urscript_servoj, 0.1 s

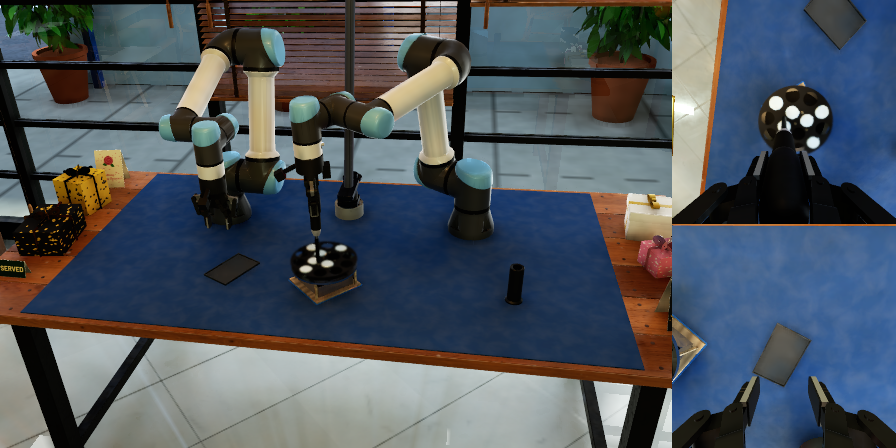R joints -3 -13 125 112 90 -3, 434 -305 950, 1 0 -100, 0 -100 0, 52. L joints 34 12 86 98 92 -41, 466 -8 1039, 0 3 -100, -97 -26 0, 34. Camera 2000 385 1867, -85 -19 -49, -19 98 -4
servoj([-0.0526, -0.2305, 2.1831, 1.9562, 1.5711, -0.0535]) # right
rq_move(99) # right
servoj([0.5946, 0.2145, 1.5072, 1.7146, 1.5981, -0.7171]) # left
rq_move(154) # left

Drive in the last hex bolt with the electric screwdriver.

servoj([0.5949, 0.2146, 1.5180, 1.7280, 1.5988, -0.7170]) # left
rq_move(183) # left
